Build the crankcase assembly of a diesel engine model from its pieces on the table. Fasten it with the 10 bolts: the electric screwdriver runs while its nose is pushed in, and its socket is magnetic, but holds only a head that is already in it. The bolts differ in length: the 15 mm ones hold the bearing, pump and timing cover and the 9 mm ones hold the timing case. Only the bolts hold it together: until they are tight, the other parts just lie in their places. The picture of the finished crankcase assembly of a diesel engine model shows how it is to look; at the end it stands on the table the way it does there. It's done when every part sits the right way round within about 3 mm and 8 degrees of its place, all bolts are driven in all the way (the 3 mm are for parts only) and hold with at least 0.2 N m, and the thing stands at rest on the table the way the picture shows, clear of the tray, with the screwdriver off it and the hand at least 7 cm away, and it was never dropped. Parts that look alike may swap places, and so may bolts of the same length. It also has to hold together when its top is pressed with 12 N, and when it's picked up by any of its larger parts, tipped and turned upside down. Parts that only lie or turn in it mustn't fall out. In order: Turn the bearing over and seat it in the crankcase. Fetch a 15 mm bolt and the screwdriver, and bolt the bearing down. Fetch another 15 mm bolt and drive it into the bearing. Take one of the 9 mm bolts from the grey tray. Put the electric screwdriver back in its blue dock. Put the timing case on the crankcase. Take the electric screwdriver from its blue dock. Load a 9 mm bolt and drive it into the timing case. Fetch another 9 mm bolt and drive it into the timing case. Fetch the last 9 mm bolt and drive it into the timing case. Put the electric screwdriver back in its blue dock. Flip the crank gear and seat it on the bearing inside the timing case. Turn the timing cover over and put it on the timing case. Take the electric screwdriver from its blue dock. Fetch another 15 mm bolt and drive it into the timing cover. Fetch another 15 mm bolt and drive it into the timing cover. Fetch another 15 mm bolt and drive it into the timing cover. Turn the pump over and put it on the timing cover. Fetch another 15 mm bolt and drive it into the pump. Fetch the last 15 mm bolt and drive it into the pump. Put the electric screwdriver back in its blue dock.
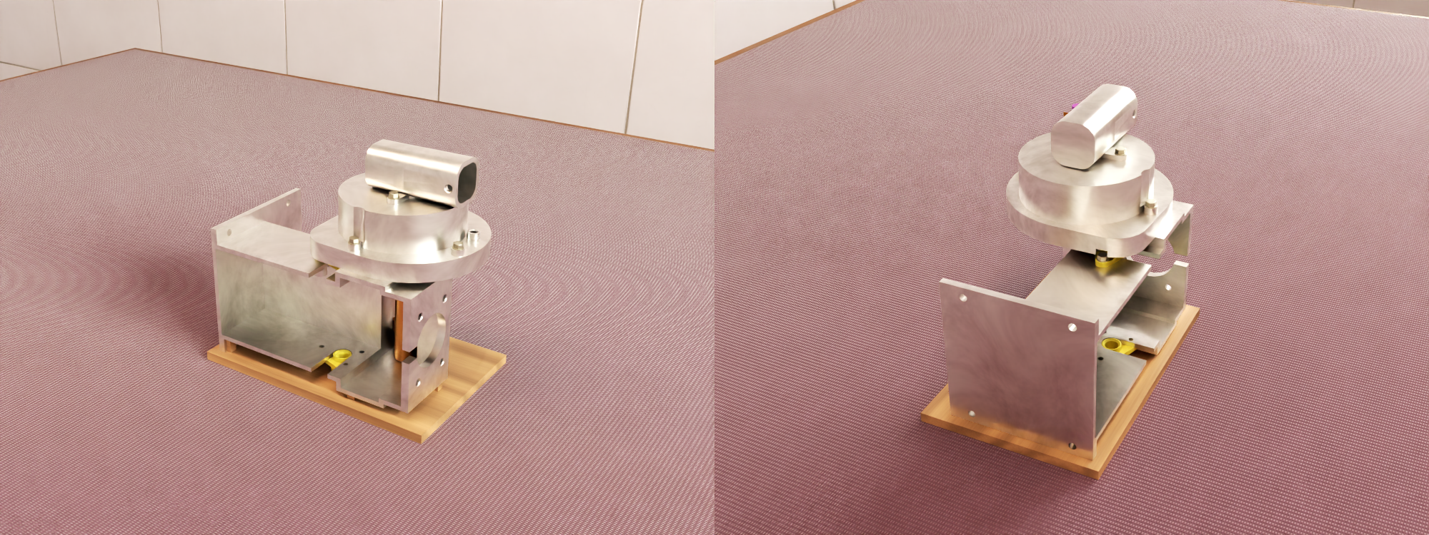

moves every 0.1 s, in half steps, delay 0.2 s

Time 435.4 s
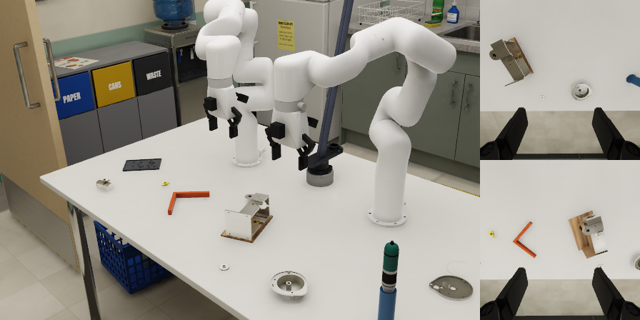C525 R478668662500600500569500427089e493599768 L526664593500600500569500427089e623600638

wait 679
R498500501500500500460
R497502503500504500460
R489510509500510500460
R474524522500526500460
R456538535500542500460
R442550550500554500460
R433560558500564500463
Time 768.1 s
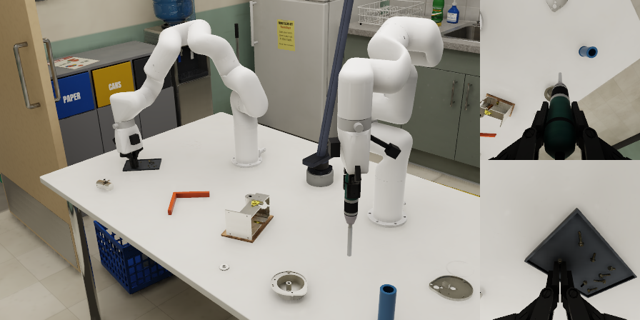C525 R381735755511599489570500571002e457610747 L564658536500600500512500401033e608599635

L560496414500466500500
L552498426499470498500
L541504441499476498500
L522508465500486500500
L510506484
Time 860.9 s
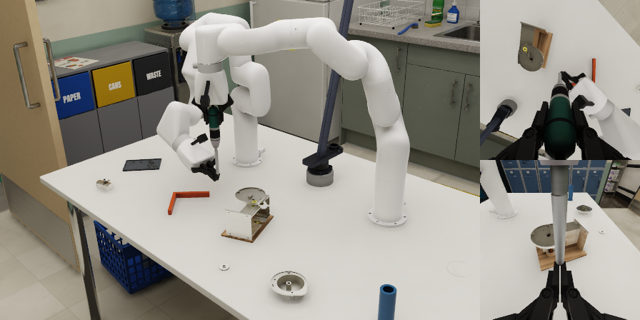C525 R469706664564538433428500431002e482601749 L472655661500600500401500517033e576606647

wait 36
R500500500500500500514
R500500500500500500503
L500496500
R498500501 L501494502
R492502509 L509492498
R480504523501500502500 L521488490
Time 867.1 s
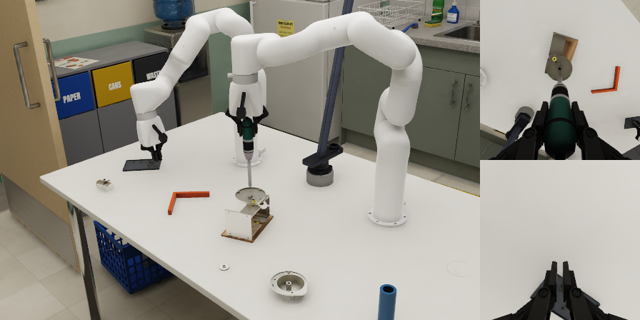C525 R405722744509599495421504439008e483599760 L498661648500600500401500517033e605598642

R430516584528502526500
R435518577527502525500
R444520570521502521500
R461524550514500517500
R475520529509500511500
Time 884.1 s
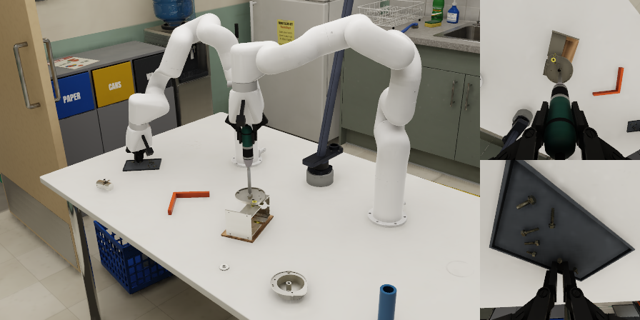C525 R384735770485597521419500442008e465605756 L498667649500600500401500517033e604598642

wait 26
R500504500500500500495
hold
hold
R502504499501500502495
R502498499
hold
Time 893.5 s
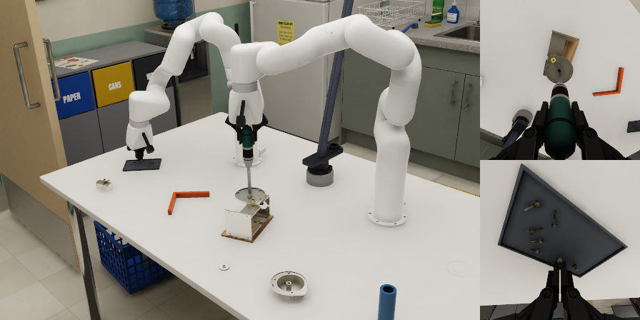C525 R386731767487597519419501441002e471603758 L498668648500600499401500517033e604598642

R568482417478498477500 L503512500
R570482413476498476500 L502512499501500502500
R571482414475498477500
R573482413473496475500
R570484416475496477500
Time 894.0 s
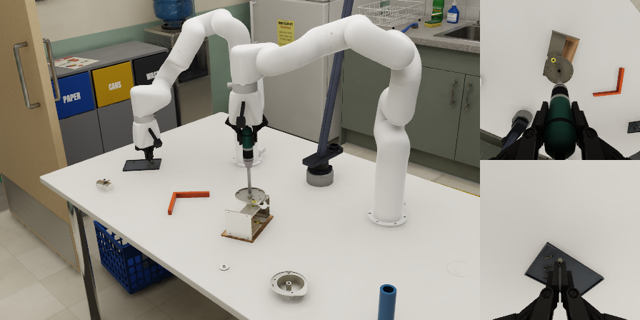C525 R402725747505600500420504440002e482599759 L498668648500600499401500517033e604598642

R569482414475498477500 L501512502
R570482413475498477500
R573484413475498477500
R573484410475498477500
R573482410473498475500
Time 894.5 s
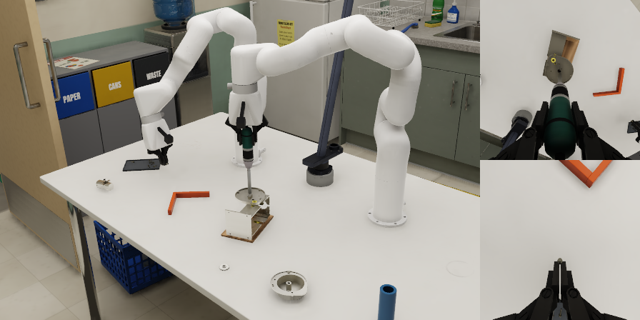C525 R422720723526594477423505436002e488599760 L498669648500600499401500517033e604598642

R570480410472498477500
R567478413473498478500
R569478414473498478500 L501512502
R569480414473498478500
R570482416473500478500
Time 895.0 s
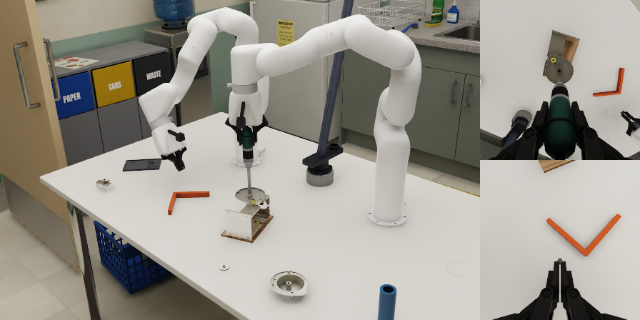C525 R440715699543579457425505434002e489599759 L498669648500600499401500517033e604598642

R570482416473500478500
R568482420475500480500
R568484420475500480500
R564486424476500481500 L500512500
R559494433481500484500
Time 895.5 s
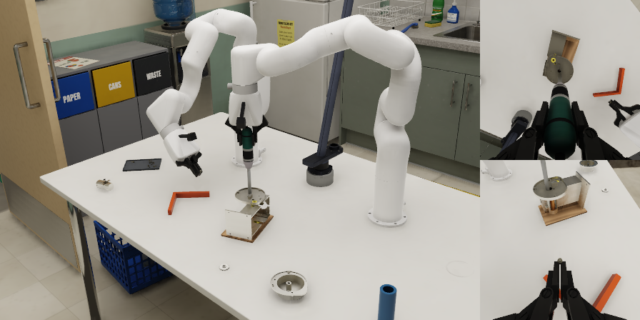C525 R458710678556559442427503432002e487599755 L498669649500600499401500517033e604598642

R545502445487500491500
R535510461492500494500
R519510479
R509508489
R503504495
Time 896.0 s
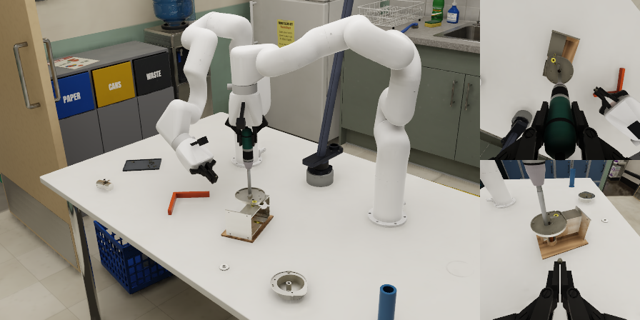C525 R468710666561547437428502431002e483600749 L498669648500600499401500517033e604598642

hold
hold
hold
hold
L501506502
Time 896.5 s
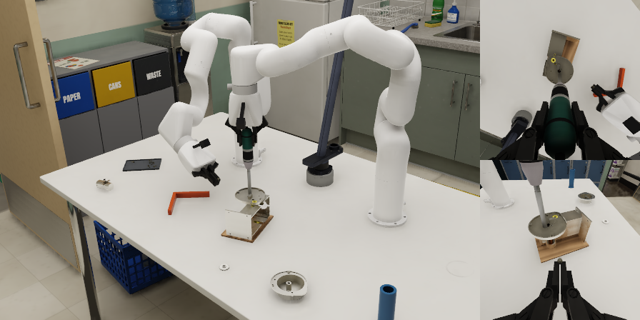C525 R469711664561548437427502431002e483600749 L498669648500600500401500516033e604598642

L501502502
L501498502501496502500
L501498502501492502500
L501498502501490502500
L500498500500492500500
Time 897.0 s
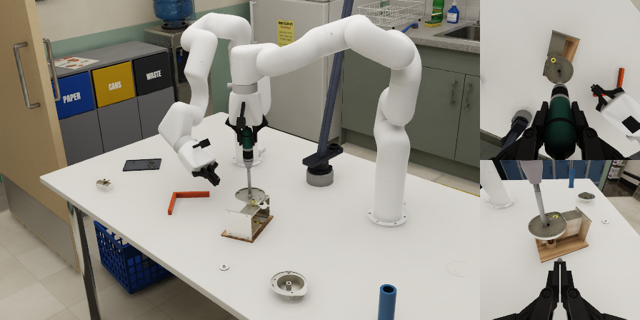C525 R469711664561548437427502431002e483600749 L498668648500600500401500514033e604598642

hold
hold
hold
hold
hold
hold
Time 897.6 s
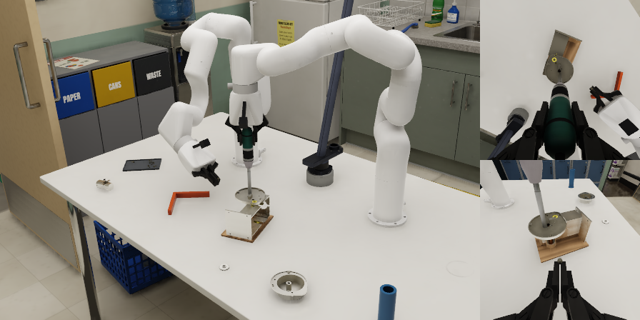C525 R469711664561548437427502431002e483600749 L498668648500600500401500510033e604598642

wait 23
L498498501
hold
hold
L498496501501500502500
L498494501
L498492501
L498490501
hold
L498492501
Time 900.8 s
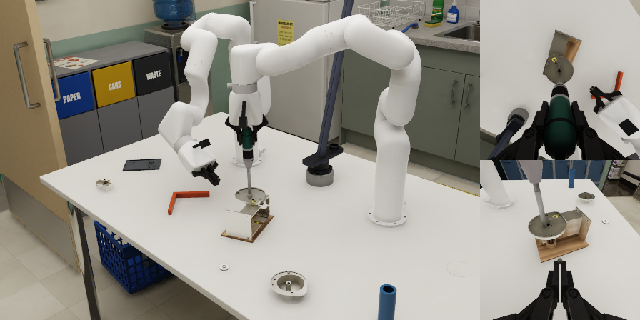C525 R469711664561548437427502431002e483600749 L497667649500600500401500510033e604598642

hold
hold
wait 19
L500496500
L502490499
L502478499
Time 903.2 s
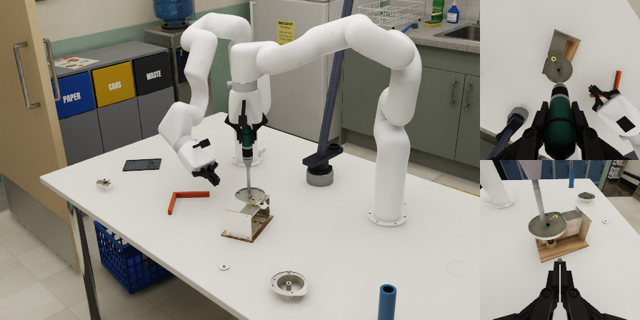C525 R469711664561548437427502431002e483600749 L497667649500600500401500510033e604598642

L500466500
L500468500
L501480502
L502490499
L500494500
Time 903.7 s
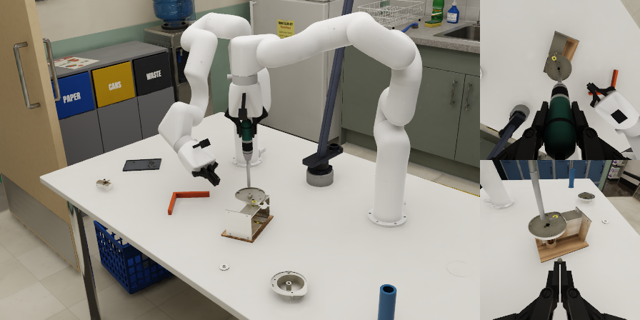C525 R469711664561548437427502431002e483600749 L498661649500600500401500510033e604598642

hold
hold
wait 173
L497498503
L493496504
L476490512
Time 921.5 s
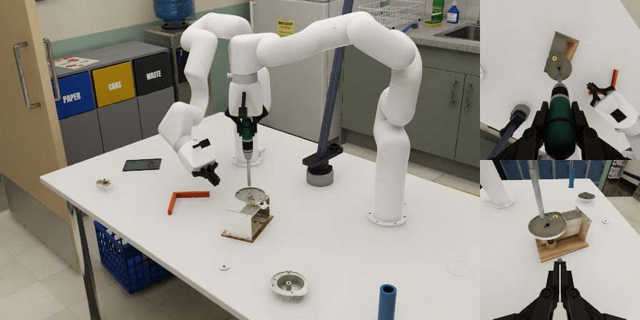C525 R469711664561548437427502431002e483600749 L498661649499600500401499510033e604598642

L456482522
L437474534
L422470541
L419472541
L422480538e415530524
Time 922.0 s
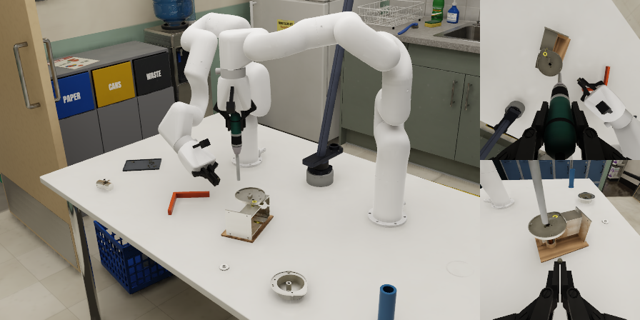C525 R469711664561548437427502431002e483600749 L485656655500600500401500510033e591601644

L441490527
L465500517
L484506506
hold
L498500501
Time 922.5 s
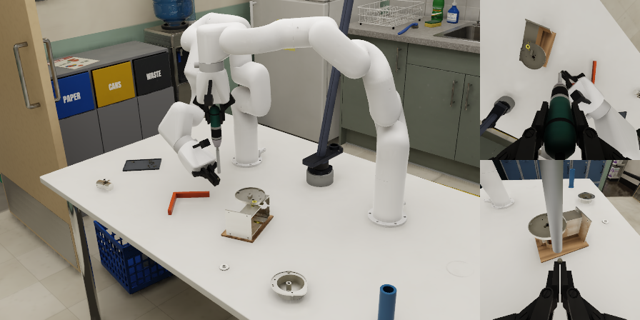C525 R469711664561548437427502431002e483600749 L472655662500600500401500510033e577606647

L499498498
hold
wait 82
R500498500
R500496500 L500498500500496500500
R500490500 L500498500500494500500
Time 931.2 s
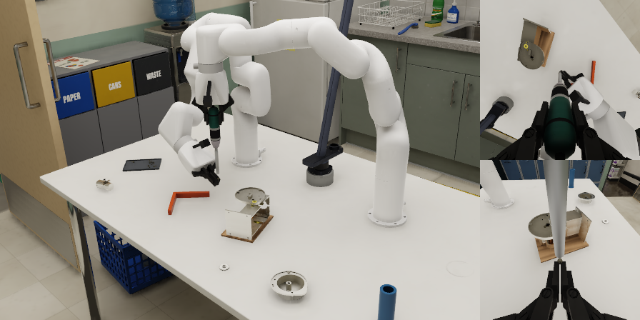C525 R469711664561548437427502431002e483600749 L472655662500600500401500510033e577606647

R500486500501500502500 L500498500500490500500
R500484500500500503500 L500498500500488500500
R501486502 L500498500500488500500
R501488502 L500498500500492500500
R498492501 L500498500500498500500
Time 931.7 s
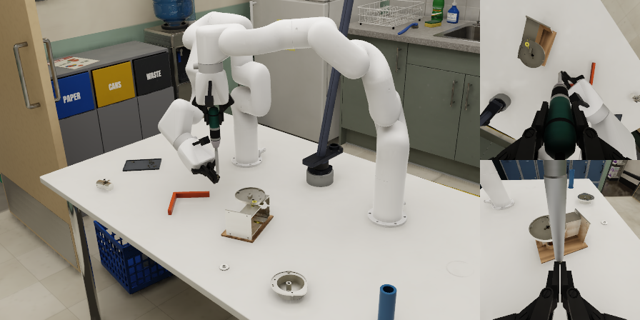C525 R469708664560548437427501431002e486600751 L472655662500600500400500502033e577606648

R497496500 L500496500500512500500
L500498500500534500500
R499498498 L500500500500548500500
R502498499 L500500500500552500500
L500498500500534500500
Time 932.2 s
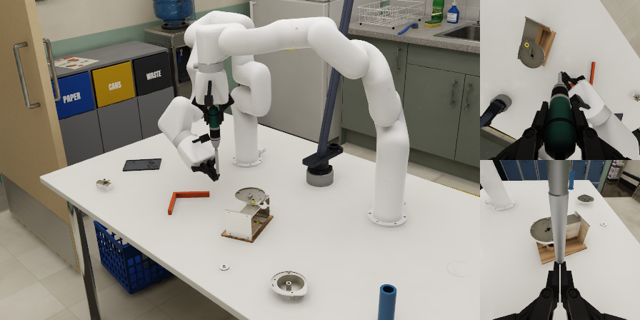C525 R469706665560548437427501431002e486599752 L472655662499600500401499516033e577606647

R503498500 L500496500500498500500
R501500502 L500498500500466500500
L500498500500450500500
L500498500501456502500
R499500498 L502498499501480502500
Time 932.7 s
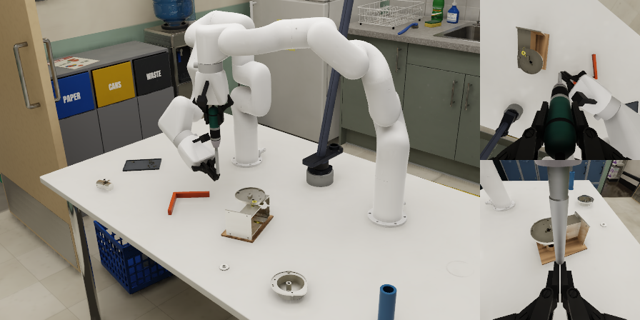C525 R469706665560548437427501431002e487599752 L472655662500600500401500515033e576606647

L500498500498506501500
L500498503498522501500
L500498500500528500500
L499498498500524500500
L499498498500516500500
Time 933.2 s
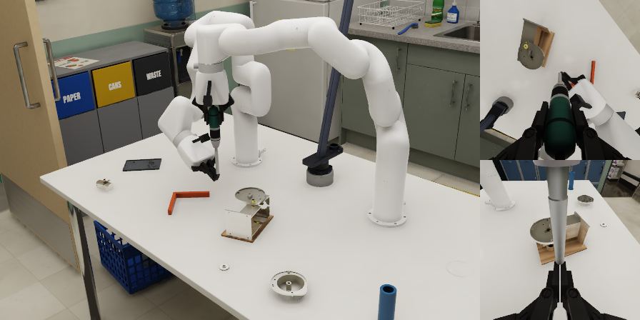C525 R469706664560548437427501431002e486599752 L472655662499600500402499518033e577606647

hold
hold
hold
hold
hold
hold
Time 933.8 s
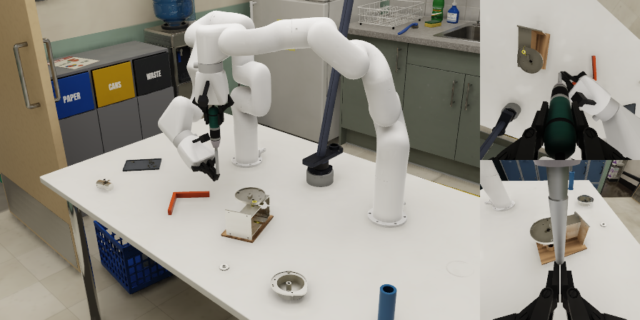C525 R469706664560548437427501431002e486599752 L472655662499600500403500524033e577606647

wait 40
R500500500500500500514
R500500500500500500503
L500496500
R498500504 L500494500
R491502511 L506490498
R476506524503502500500 L518486493
R463510540510506499500 L535488483
R450512559519510497500 L559496470
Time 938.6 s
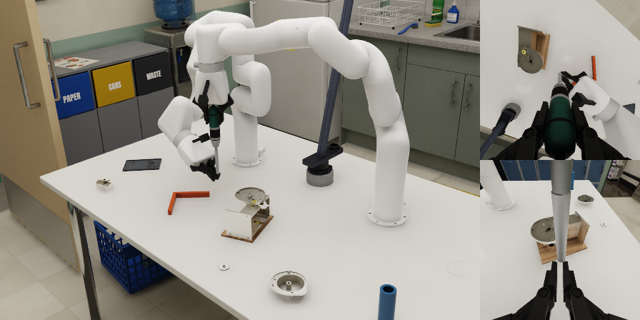C525 R468706666560548437427501431008e486599752 L473654661499600500403499525033e578605647

R442514574527516495505 L578506459
R434516583533522495500 L589512453
R433518587536526496500 L593518454
R431518589537526497496 L588520455
R434520589537526497500 L574520463
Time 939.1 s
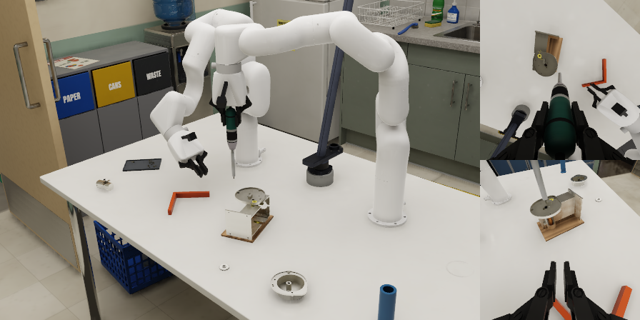C525 R452710686552561440417519447013e488599757 L493656650499600500403499524033e600599642

R430518590536530498500 L553520473
R430520590536532498500 L529516485
R431520589534530500500 L512508495
R430520590533532501500 L504502499
R431518589530534501500
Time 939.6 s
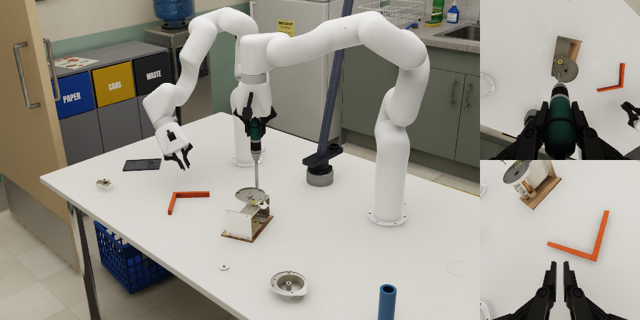C525 R436715707540576449409532476010e489599760 L505661644499600500403499524033e612598640

R431516589530534501500
R434518589528534502500
R429520593528538505500
R430520590526538506500
R428520591526538506500
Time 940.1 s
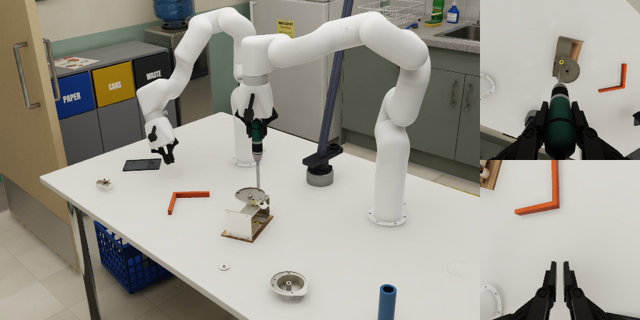C525 R417720733524589461407533517010e485599761 L505661644499600500403499524033e612598640

R430518590525538508500
R432520590522540507500
R434520583521538509500
R444522572518532508500
R459522551511524506500
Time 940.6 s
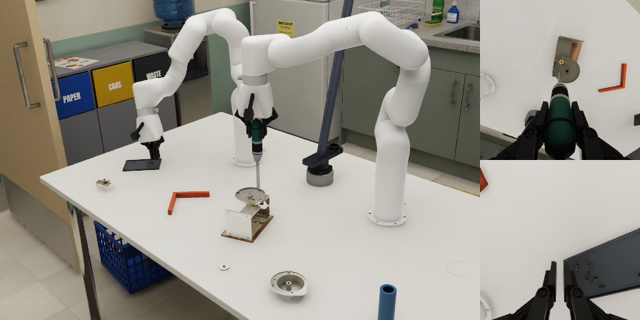C525 R400725757508596475418521554010e477601761 L505661644499600500403499524033e612598640

R477520528507514505500
R489514512
R495508504
hold
hold
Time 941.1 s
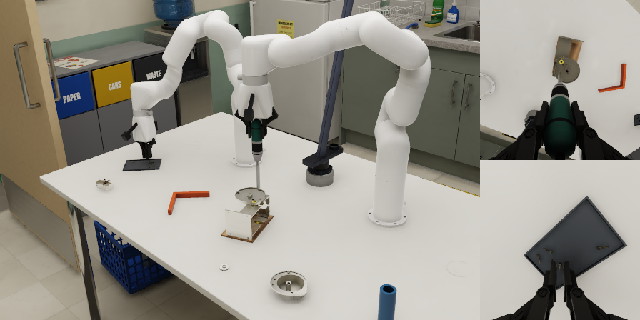C525 R394729764502598480425515564010e471602760 L505661644499600500403499524033e612598640

hold
hold
hold
hold
hold
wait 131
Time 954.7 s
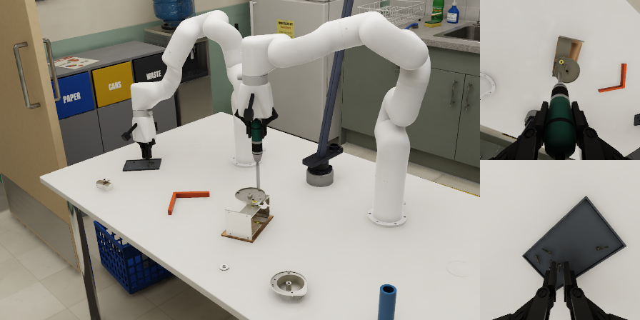C525 R394729764502598480425515564010e471602760 L505661644499600500403499524033e612598640

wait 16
L500500500
R502504499500502500500 L500504500
R500508497 L500510500
R502516496500504500500 L501516502
R500518497500506500500 L503518500
R502520496 L503514500
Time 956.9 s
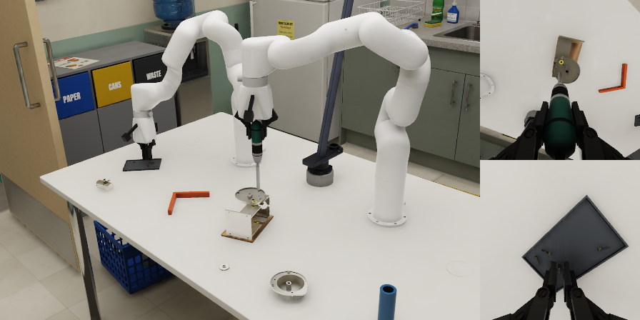C525 R394731764501598480426515565010e470603760 L505663645499600500403499524033e612598640

R500514497 L500506500
R500510497
R500506500 L501502502
R500506497 L500502500
L500502500
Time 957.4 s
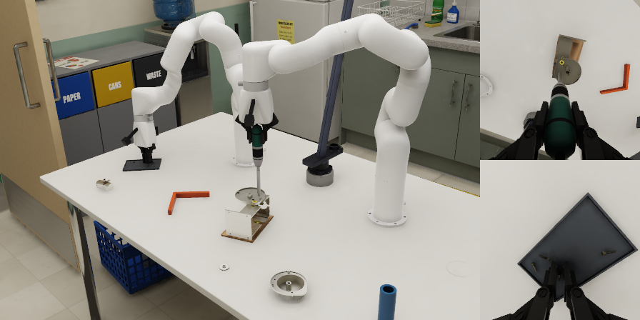C525 R394734763501598480427515567010e467604759 L505666645499600500403499524033e612598640

hold
L500502500
R500500500 L500502500
L500502500
L500500500
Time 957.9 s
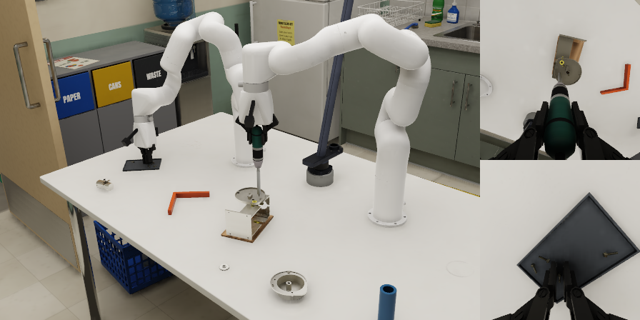C525 R394735763501598480427515567010e467604759 L505667645499600500403499524033e612598640

L500500500
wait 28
R500500500500500500490
hold
hold
hold
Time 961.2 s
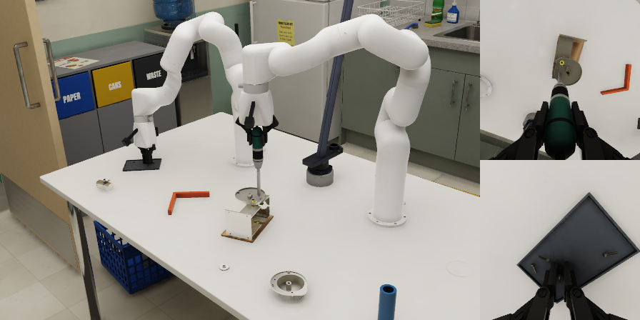C525 R394735763501598480427515567010e467604759 L505667645499600500403499524033e612598640

hold
hold
hold
hold
hold
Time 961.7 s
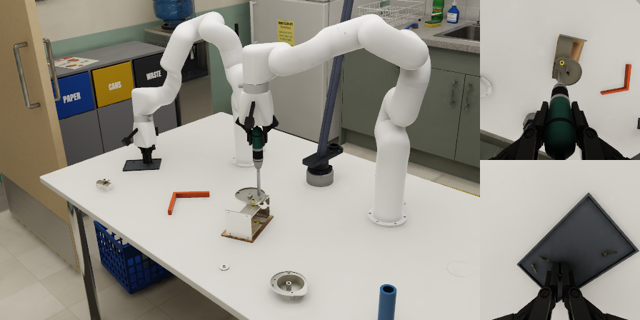C525 R393734763501598480427515567000e468604759 L505667645499600500403499524033e612598640

R500500500
hold
hold
hold
hold
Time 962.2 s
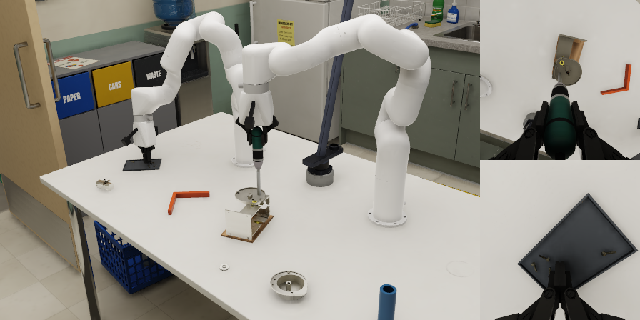C525 R394734763501598480427515567000e468604759 L505667645499600500403499524033e612598640

hold
hold
hold
hold
hold
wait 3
